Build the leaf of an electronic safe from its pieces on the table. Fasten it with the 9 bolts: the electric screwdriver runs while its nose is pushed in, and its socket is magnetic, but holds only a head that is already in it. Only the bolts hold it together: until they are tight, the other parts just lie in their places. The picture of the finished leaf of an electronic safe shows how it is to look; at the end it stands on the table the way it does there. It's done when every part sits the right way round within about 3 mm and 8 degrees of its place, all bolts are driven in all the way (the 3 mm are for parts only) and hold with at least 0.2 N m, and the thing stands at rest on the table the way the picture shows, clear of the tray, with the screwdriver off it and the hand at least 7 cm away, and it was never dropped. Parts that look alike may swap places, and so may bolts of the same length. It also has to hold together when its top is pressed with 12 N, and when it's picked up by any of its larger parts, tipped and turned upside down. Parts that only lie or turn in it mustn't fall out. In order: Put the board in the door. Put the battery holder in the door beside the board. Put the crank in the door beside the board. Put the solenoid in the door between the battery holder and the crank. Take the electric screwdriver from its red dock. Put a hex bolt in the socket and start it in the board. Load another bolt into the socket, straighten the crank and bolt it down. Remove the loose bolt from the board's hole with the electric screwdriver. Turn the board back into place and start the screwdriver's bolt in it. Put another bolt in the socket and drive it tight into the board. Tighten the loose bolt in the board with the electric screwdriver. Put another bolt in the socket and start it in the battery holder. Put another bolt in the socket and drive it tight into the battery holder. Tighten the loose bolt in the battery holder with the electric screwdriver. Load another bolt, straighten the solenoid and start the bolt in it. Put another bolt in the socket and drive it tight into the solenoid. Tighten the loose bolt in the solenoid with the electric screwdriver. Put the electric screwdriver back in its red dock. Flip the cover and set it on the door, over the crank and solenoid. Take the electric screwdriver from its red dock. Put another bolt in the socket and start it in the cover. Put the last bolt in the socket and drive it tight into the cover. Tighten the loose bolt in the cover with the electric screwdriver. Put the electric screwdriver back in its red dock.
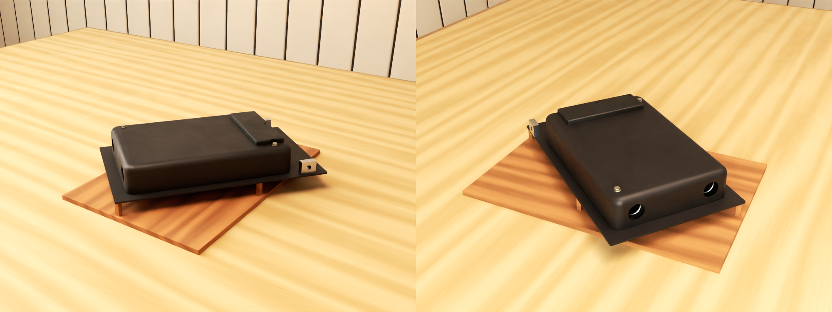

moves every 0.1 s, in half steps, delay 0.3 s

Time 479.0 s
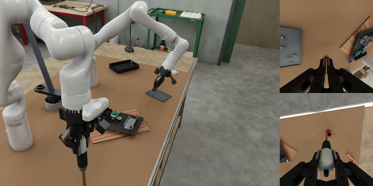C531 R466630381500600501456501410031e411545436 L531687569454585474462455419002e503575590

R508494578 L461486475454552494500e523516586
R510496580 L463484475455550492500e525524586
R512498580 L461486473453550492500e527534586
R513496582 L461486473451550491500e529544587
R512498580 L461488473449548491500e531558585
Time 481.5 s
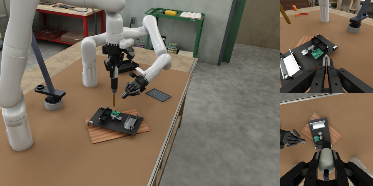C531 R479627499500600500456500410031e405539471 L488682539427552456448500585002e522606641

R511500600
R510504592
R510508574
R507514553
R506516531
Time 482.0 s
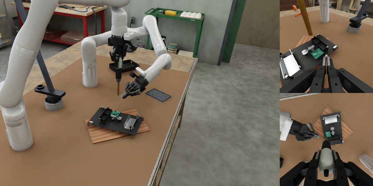C531 R481627526500600500456500410031e414545483 L488682539427552456448500585002e522606641

R502516514
R501512504
R500508500
hold
R500500500
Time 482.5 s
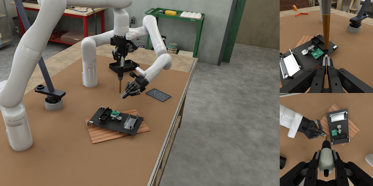C531 R483631536500600501456500410031e419549490 L488682539427552455448500585002e522606641

R500498500
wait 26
R502500500
R506502503
R508504503
R506506503
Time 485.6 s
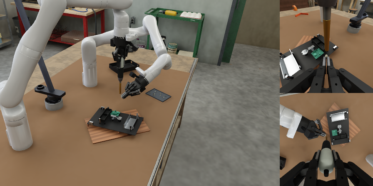C531 R483632536500600501456501410031e419549490 L488682539427552455448500585002e522606641

R506508501
R504510501
R504508501
hold
R500502502
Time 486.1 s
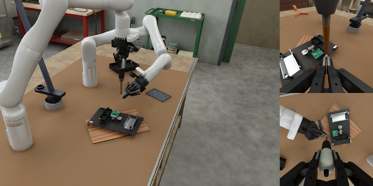C531 R484634537500600501456501410031e420550491 L488682539427552455448500585002e522606641

R500502500
R500502500
R500502500
hold
R500504500
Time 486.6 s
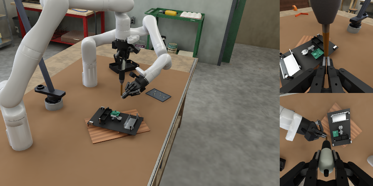C531 R485636537500600501456501410031e421550491 L488682539427552455448500585002e522606641

hold
R500498500 L500498500
hold
hold
hold
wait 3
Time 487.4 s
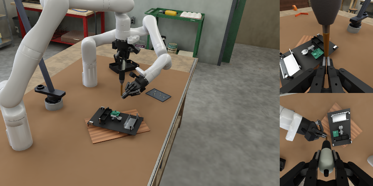C531 R485636537500600501456501410031e421551491 L488682539427552455448500585002e522606641

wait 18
R500500500500506500500
R500498500498520500500
R500498500498532500500
R500500500500536500500
R500500498500536500500
R498500500498536500500
R498498500498536500500
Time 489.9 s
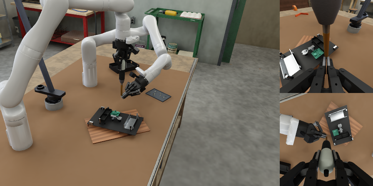C531 R485636537500600501442500419031e421551492 L488682539427552455448500585002e522606641

R500498500500536500500
R500500498500536500500
R500500500498536500500
R498498500498536500500
R500500498500536500500
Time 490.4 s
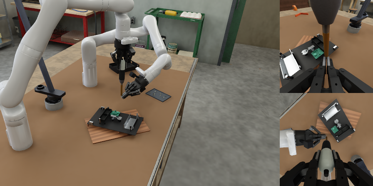C531 R485636537500600501418501442031e419550493 L488682539427552455448500585002e522606641

R500500500500536500500
R500498502498536500500
R500498500498536500500
R500500498500536500500
R500498498500536500500
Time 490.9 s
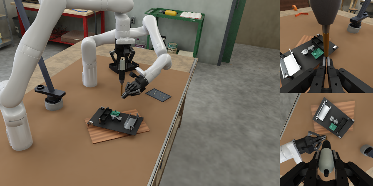C531 R484636537500600501404501472031e418550495 L488682539427552455448500585002e522606641

R500498500498526500500
R500498502498512500500
R500498500
hold
R500498498500500500500
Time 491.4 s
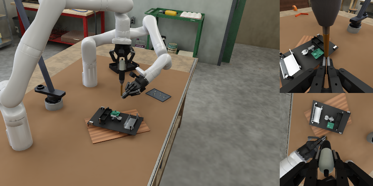C531 R484636537501600500400501500031e417550497 L488682539427552455448500585002e522606641

hold
hold
hold
hold
hold
hold
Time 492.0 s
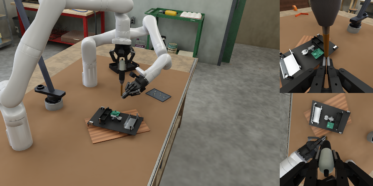C531 R484636537501600501400501500031e417550497 L488682539427552455448500585002e522606641

hold
hold
hold
R500498500498500500500
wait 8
L500502500500500500514
L500502500500500500505
hold
hold
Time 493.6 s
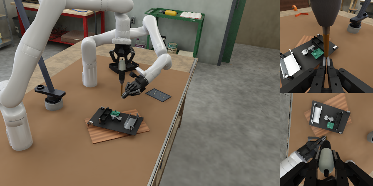C531 R484636537501600501400501500031e417550497 L488682539427552455448500585002e522606641

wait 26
R500496500 L502498502
L504496503
R500494500 L511492506
R500492500 L520486513
R495492495 L535482523508496501503
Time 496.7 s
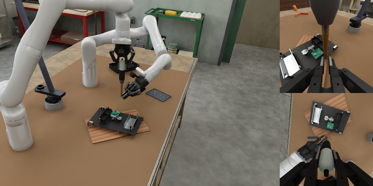C531 R484636537501600500400501500031e417551497 L488683539427552455448500585011e522606641

R488500486 L548482531520492503503
R475512476 L559488540536484505503
R464526467 L566498549552476507495
R460532464 L568506551562468506500
R466534469 L562510549564466506500
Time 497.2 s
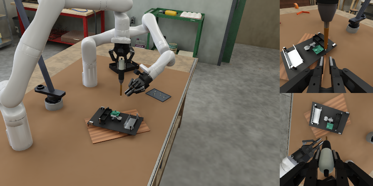C531 R483635536501600500400501500031e415549496 L495679544428554456445494583014e520602642

R473534474 L560512546564464504500
R482532483 L558514546562462502500
R489530489 L558512546561460500500
R495522495 L558512548561458498500
R496516497 L558512546559456494500
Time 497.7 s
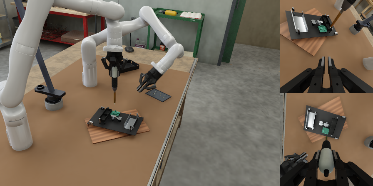C531 R475644528501600500400501500031e408544490 L512680557435569469427454551008e516589632

R500510500 L558512548558454492500
R500508500 L560514548554452489500
R500504500 L562512547552452489500
R502500500 L560512546550452486500
R500500500 L558514546548452484500
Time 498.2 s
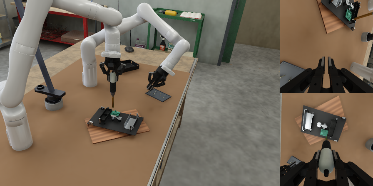C531 R473650526501600500400501500031e408544490 L527683569445582486418443491008e513582620

R500500500 L558514546547450482500
L557514542543450479500
L555518544541450477500
L550524537535456478500
L536530529526468483500
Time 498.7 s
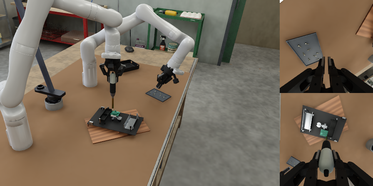C531 R473651526501600500400501500031e408544490 L542686582458591502431469435008e511580610

L520538517515482490500
L509544507507492495500
L502544500
L498540500
L498530500
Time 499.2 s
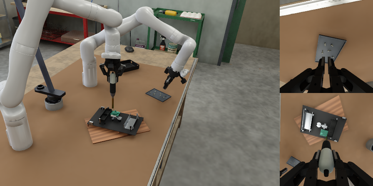C531 R473651526501600500400501500031e408544490 L553692591469594514456499410008e512582603

L500520500
L502508500
hold
hold
hold
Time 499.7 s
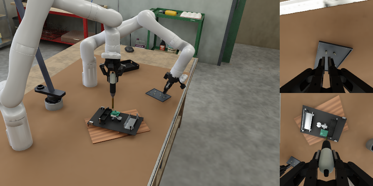C531 R473651526501600500400501500031e408544490 L553701591469594515456500410008e514586602

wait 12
R502500500
R502502500
R502504498
R500506498
R500506498
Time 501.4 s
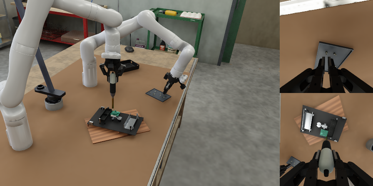C531 R473651526501600500400501500031e408544490 L553702591469594515456500410008e514586602

R500504500
R500502500
R500504500
hold
R500498500
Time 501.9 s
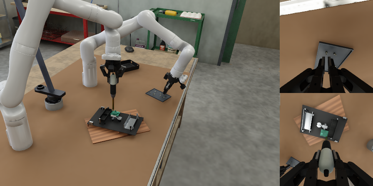C531 R474652526501600500400501500031e409545491 L553702591469594515456500410008e514586602

hold
hold
hold
hold
hold
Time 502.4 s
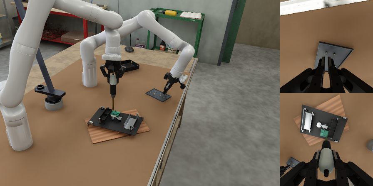C531 R474653526501600500400501500031e409545491 L553702591469594515456500410008e514586602

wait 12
R500498502
R500496502
hold
R500496500
hold
R498500500
R498502500
R500504500
R500502500
R500504500
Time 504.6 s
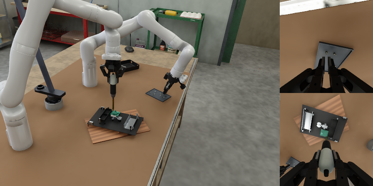C531 R474652526501600500400501500031e409545491 L553702591469594515456500410008e514586602

R500502500
R500502500
R500502498
R500504498
hold
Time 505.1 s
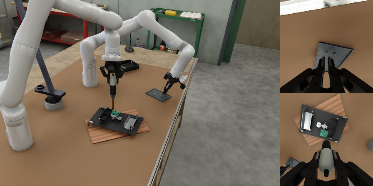C531 R474654526501600500400501500031e409545491 L553702591469594515456500410008e514586602

R500498500
hold
hold
hold
hold
hold
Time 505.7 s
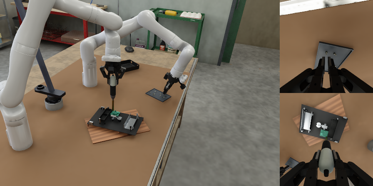C531 R474654526501600500400501500031e409545491 L553702591469594515456500410008e514586602

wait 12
R500500500
R500504500
R500508500
R500510500
R500512500
R500512500
hold
hold
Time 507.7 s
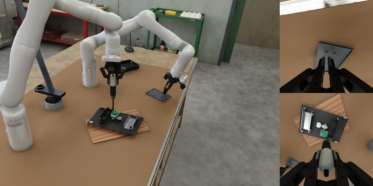C531 R474655526501600500400501500031e410545491 L553702591469594515456500410008e514586602

hold
hold
hold
hold
hold
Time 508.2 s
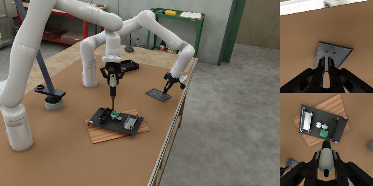C531 R474655526500600500400500500031e410545491 L553702591469594515456500410008e514586602

hold
hold
hold
hold
R498504500
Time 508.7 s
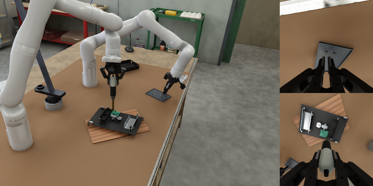C531 R474655526500600500400500500031e410545491 L553702591469594515456500410008e514586602

R498502500
R498500500
hold
R500502500
hold
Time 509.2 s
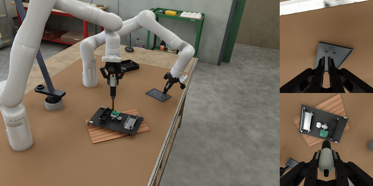C531 R474655526501600500400501500031e410545491 L553702591469594515456500410008e514586602

hold
hold
hold
hold
hold
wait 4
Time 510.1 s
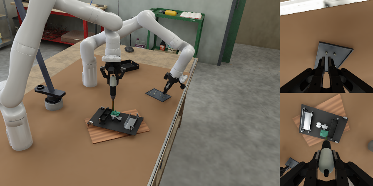C531 R474655526501600500400501500031e410545491 L553702591469594515456500410008e514586602

hold
hold
hold
hold
hold
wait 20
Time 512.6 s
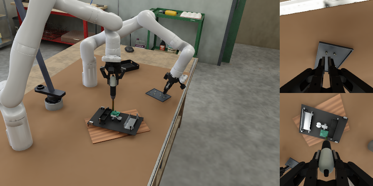C531 R474655526501600500400501500031e410545491 L553702591469594515456500410008e514586602

hold
hold
hold
hold
hold
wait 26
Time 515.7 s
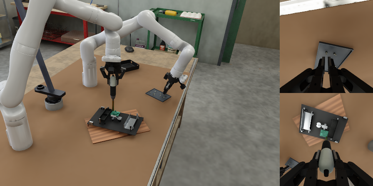C531 R474655526501600500400501500031e410545491 L553702591469594515456500410008e514586602

hold
L500504500
L500510500
L498514500
L500512500
L500508500
L500506500
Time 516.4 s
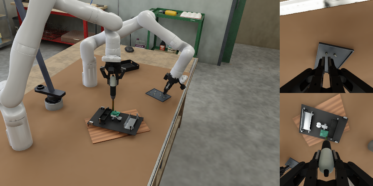C531 R474655526501600500400501500031e410545491 L553703591469594515456500410008e514587602

L500504500
L500504500
L500504500
L500504500
L500504500
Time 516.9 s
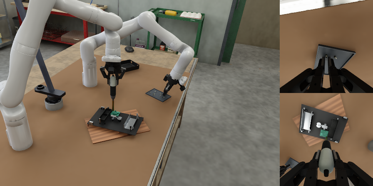C531 R474655526501600500400501500031e410545491 L553705591469594515456500410008e515588602

L500506500
R500498500 L500500500
hold
hold
hold
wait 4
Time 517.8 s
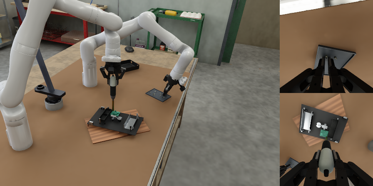C531 R474655526501600500400501500031e410545491 L553705591469594515456500410008e515588602

L500500500500500500495
hold
hold
L500500500500500500495
hold
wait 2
